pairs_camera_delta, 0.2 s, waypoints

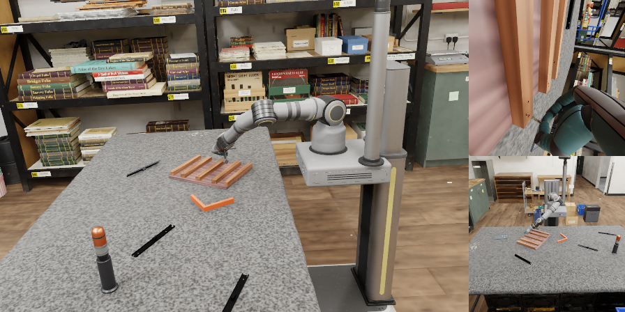R -53 -6 1940, 42 34 84, -87 -13 48, 0, tips 15 33 90, 16 44 92, 6 37 58. Base. Camera 743, -6 -93 -36

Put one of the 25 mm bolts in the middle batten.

position x=+0 y=+3 z=+2 thumb thumb_x=+0 thumb_y=+1 thumb_z=-1 index index_x=+0 index_y=-1 index_z=-1 middle middle_x=+0 middle_y=+0 middle_z=+1
